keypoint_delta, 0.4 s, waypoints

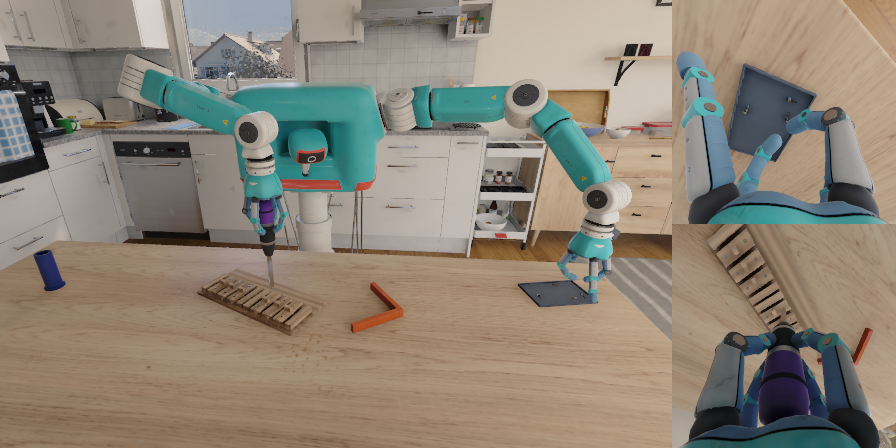R -163 328 747, 0 100 0, 95 0 -30, 29, tips 0 -21 123, 20 0 122, 0 21 122, -20 0 122. L 581 486 750, -2 100 0, 96 2 -29, 13, tips 0 13 111, 93 0 112, 0 -13 111, -92 0 112. Base. Camera 535, -1 40 92, 100 2 0

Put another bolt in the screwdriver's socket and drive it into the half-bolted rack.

R499498501515501494488501503t499523487i474496485m495470482r532496479 L510501499502500499511502498t500500500i503500497m500500500r496500496 B500500500
